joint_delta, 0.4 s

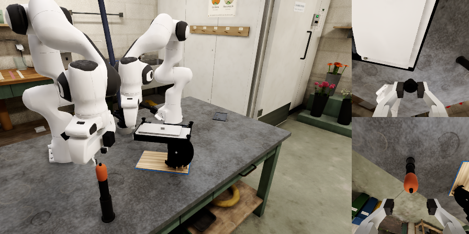R joints 1 -4 -2 133 0 50 -41, 563 -368 270, 1 0 -100, -64 76 0, 56. L joints 40 14 18 115 -5 52 -64, 379 -140 239, -1 0 -100, 82 -58 -1, 22. Camera 1133 -550 649, -69 60 -41, 65 76 2

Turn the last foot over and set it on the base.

L503510497510488477513492
